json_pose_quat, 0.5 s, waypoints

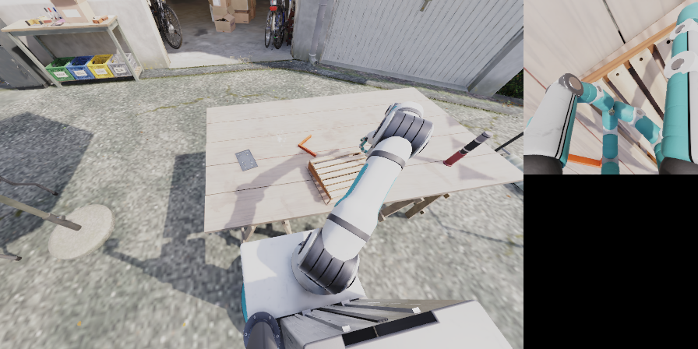R 532 -505 871, 0 0 -100, -9 100 0, 0, tips 0 -8 132, 100 -33 140, 5 7 132, -5 5 131, -98 -31 141. Base. Head -11 55. Camera 14 170 1573, 57 -11 -82, -18 -98 0
{"arm": {"position": [0.532, -0.505, 0.871], "rotation": [0.002, 0.043, -0.999, -0.002], "gripper": 0.000, "thumb": [0.000, -0.008, 0.132], "index": [0.100, -0.033, 0.140], "middle": [0.005, 0.007, 0.132], "ring": [-0.005, 0.005, 0.131], "little": [-0.098, -0.031, 0.141]}, "base": [0.000, 0.000, 0.000], "head": [-0.185, 0.954]}

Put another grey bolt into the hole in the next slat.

{"arm": {"position": [0.529, -0.515, 0.867], "rotation": [0.001, 0.041, -0.999, 0.000], "thumb": [0.000, -0.007, 0.131], "index": [0.104, -0.034, 0.137], "middle": [0.004, 0.005, 0.130], "ring": [-0.004, 0.004, 0.130], "little": [-0.097, -0.031, 0.141]}}
